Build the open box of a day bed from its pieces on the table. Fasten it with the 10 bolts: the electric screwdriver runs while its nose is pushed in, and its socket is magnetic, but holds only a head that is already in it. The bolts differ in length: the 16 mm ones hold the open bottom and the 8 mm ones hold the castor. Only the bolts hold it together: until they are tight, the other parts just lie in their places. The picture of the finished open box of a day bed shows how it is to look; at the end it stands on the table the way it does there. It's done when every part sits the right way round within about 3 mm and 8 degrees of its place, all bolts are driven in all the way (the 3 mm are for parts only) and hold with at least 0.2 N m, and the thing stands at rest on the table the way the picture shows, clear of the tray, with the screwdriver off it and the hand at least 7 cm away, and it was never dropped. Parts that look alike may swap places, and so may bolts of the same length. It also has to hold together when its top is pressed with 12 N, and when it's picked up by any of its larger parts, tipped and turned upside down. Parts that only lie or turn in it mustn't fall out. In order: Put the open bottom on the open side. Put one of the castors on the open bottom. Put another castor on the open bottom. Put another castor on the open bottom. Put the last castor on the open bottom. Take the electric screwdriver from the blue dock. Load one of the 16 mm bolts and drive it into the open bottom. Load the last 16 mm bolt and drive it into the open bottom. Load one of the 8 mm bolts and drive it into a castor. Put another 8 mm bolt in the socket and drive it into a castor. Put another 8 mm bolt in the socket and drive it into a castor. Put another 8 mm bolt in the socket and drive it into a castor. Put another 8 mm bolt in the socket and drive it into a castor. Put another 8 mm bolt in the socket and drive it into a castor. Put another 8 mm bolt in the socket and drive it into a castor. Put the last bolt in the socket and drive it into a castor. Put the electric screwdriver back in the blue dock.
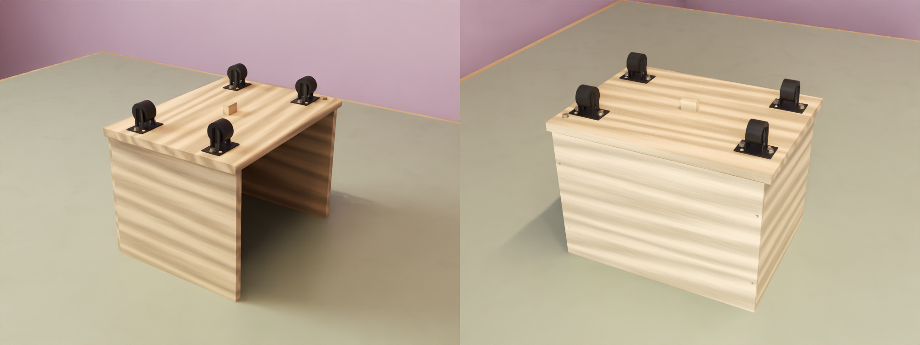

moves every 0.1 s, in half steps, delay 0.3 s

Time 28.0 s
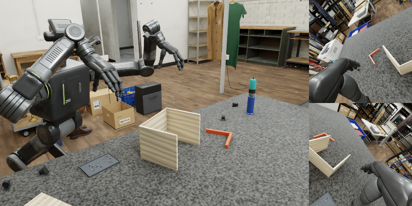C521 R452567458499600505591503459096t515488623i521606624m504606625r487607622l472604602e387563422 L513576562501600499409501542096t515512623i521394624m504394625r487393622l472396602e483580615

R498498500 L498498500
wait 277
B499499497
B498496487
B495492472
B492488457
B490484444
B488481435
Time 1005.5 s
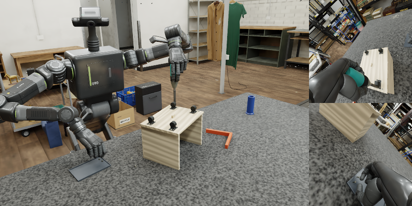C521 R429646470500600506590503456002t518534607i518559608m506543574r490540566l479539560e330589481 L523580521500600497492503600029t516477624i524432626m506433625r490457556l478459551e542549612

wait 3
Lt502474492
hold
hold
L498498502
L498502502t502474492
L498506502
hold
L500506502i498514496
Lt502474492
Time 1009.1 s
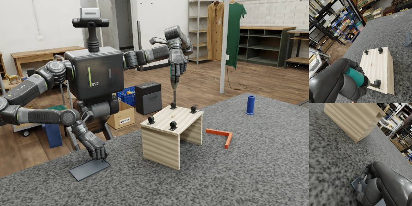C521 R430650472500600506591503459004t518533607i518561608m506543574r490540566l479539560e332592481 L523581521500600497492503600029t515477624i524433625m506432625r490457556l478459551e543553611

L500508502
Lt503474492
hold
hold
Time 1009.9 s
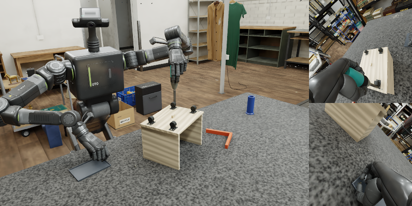C521 R431651471500600506592503460004t518533607i518561608m506543574r490540566l479539560e332593481 L523581521500600497492503600029t515477624i524433625m506432625r490457556l478459551e543553611

hold
hold
hold
hold
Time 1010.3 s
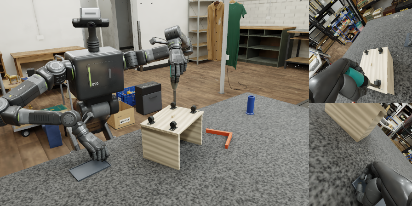C521 R431651472500600506592503460005t518533607i518561608m506543574r490540566l479539560e332593481 L523581521500600497492503600029t515477624i524433625m506432625r490457556l478459551e543553611

hold
Ri500500499
Ri500500499
Ri500501500
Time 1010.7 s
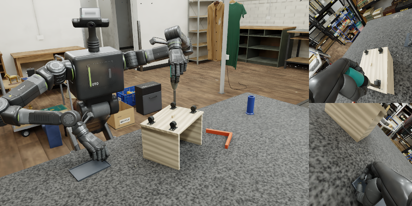C521 R431651472500600506592503460005t518533607i518561608m506543574r490540566l479539560e332593481 L523581521500600497492503600029t515477624i524433625m506432625r490457556l478459551e543553611

Ri500500501 L498508502
hold
hold
L500506502
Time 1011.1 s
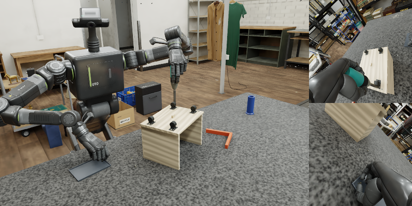C521 R431651471500600506592503460005t518533607i518561607m506543574r490540566l479539560e332593481 L523582521500600497492503600029t515477624i524433625m506432625r490457556l478459551e543553611

Lt504474492
hold
hold
Lt503474492
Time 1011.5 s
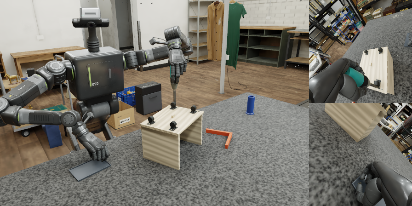C521 R431651471500600506592503460005t518533607i518561608m506543574r490540566l479539560e332593481 L523582521500600497492503600029t515477624i524433625m506432625r490457556l478459551e543553611

hold
hold
L500508502
Li498515495
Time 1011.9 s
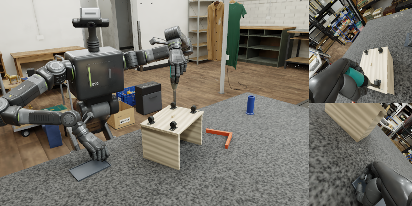C521 R431651471500600506592503460005t518533607i518561608m506543574r490540566l479539560e332593481 L523582521500600497492503600029t515477624i524433625m506433625r490457556l478459551e543553611

hold
Lt497473492m500509497
Lt488474492i498514496
Lt487482494i499511497m500511495
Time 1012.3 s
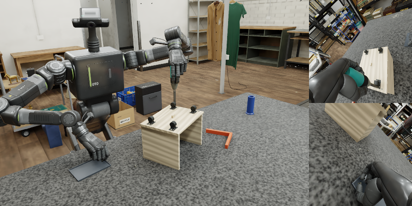C521 R431651471500600506592503460005t518533607i518561608m506543574r490540566l479539560e332593481 L523582521501600497492503600029t520477624i523432626m506434625r490457556l478459551e543553611

R500498502 Lt487485495
L503506505
hold
R502500500 L503506503
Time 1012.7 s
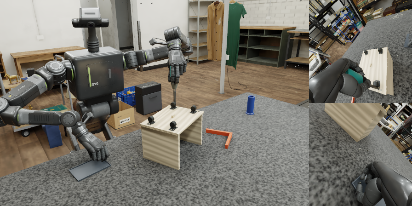C521 R431651471500600506592503460005t518533607i518561608m506543574r490540566l479539560e332593481 L522582521499600497491503600017t532467622i523436624m506434625r489458555l478459551e543553611

L503506505t485487496
L503506505t484487496i498513496m500515495
R500500502t500505500i501495500
L503508505
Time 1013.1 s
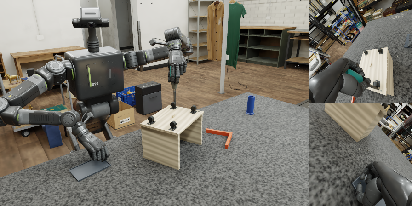C521 R431651471500600506592503460005t518533607i518561608m506543574r490540566l479539560e332593481 L522583521499600496491504600011t534463620i523438624m506435624r489458555l478459551e543553611

Ri501495500
Ri500495500
Ri500495500
Rt500499500i500498500
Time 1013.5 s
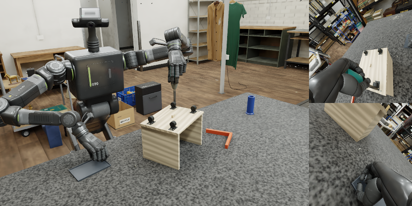C521 R431652471500600506592502460000t518536607i519557608m506543574r490540566l479539560e332593481 L522583521499600496492504600011t533463621i524439624m506436625r489458555l478459550e543554611

Rt500500498i500498498l500500499
Rt500501498m500500497r500500497l500500497 L505508505
Rt501503498i501496498
Rt500504499m500500497r500500497l501500497 Lt484486496
